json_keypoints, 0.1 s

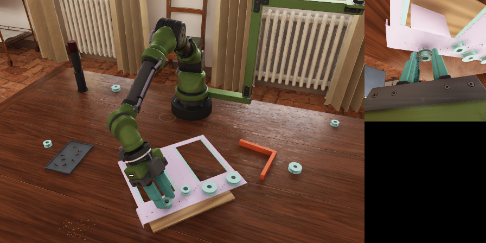R 554 121 860, 12 51 -85, -98 21 -1, 28. Camera 1028 359 1478, -76 -30 -58, -35 93 -1
{"arm": {"points": [539.4, 60.6, 961.9, 577.5, 116.3, 859.9, 530.9, 126.6, 859.2]}}

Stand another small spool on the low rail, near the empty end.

{"arm": {"points": [539.3, 59.0, 957.9, 576.5, 115.5, 856.1, 531.8, 125.4, 855.6]}}
